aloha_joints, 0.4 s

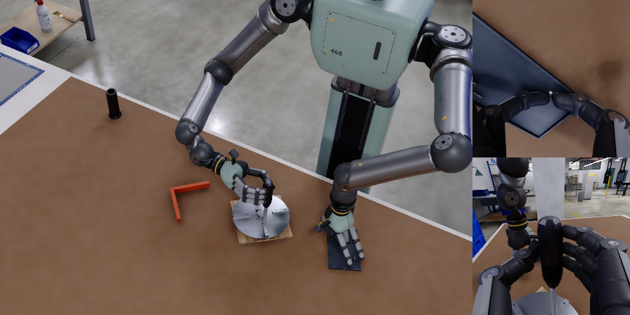R joints 16 35 -21 85 -65 34 103, 504 -85 194, 11 99 -3, 99 -11 4, 23, tips 0 -21 145, 23 20 146, 0 19 146, -23 19 147. L joints 84 23 -126 102 -54 -14 -131, 425 127 4, 1 2 -100, -48 -87 -2, 3, tips 0 11 129, 23 -103 129, 0 -9 131, -23 -102 129. Torso joints 784. Base. Camera 1499 333 1477, -61 -32 -73, -48 88 2
[1.462, 0.393, -2.202, 1.787, -0.944, -0.249, -2.294, 0.02, 0.000, 0.011, 0.129, 0.023, -0.103, 0.129, 0.000, -0.009, 0.131, -0.023, -0.102, 0.129, 0.287, 0.616, -0.364, 1.487, -1.136, 0.593, 1.793, 0.18, 0.000, -0.021, 0.145, 0.023, 0.020, 0.146, 0.000, 0.019, 0.146, -0.023, 0.019, 0.147, 0.784, 0.000, 0.000, 0.000]

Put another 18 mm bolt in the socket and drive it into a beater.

[1.462, 0.391, -2.203, 1.784, -0.946, -0.249, -2.294, 0.00, 0.000, 0.008, 0.128, 0.023, -0.102, 0.129, 0.000, -0.004, 0.131, -0.023, -0.102, 0.130, 0.285, 0.616, -0.368, 1.482, -1.137, 0.589, 1.791, 0.06, 0.000, 0.005, 0.133, 0.023, 0.004, 0.140, 0.000, 0.005, 0.141, -0.023, 0.003, 0.141, 0.784, 0.000, 0.000, 0.000]
